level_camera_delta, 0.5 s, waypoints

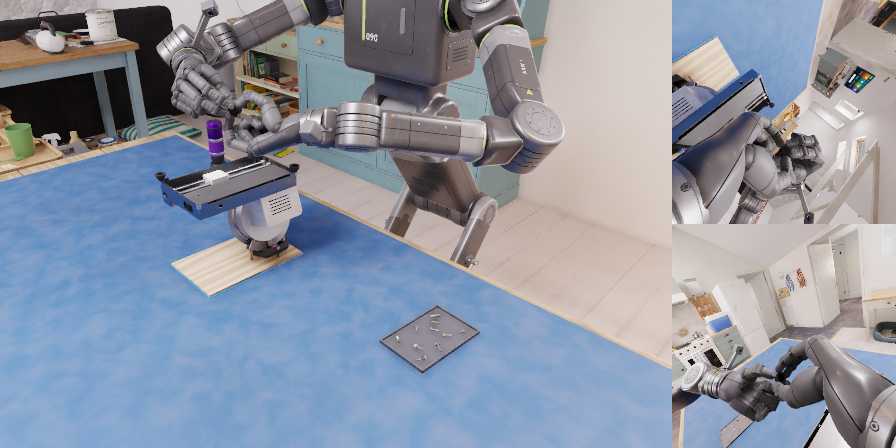R -175 270 883, 75 48 -45, -37 -24 -89, 13, tips 15 34 124, 23 62 125, 7 62 125, -10 42 57, -22 41 52. L -173 271 884, -75 -48 45, 54 -84 1, 6, tips 18 -32 106, 18 -63 107, 6 -45 63, -10 -42 57, -22 -41 52. Base. Camera 621, 0 49 87, 100 0 0

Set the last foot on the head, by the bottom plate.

R500500500500500500487t501507498i499497499m500496499r500500500l501499500 L500500500500500500512t499508501i499493500m500500506r501503505l500503504 B500500500
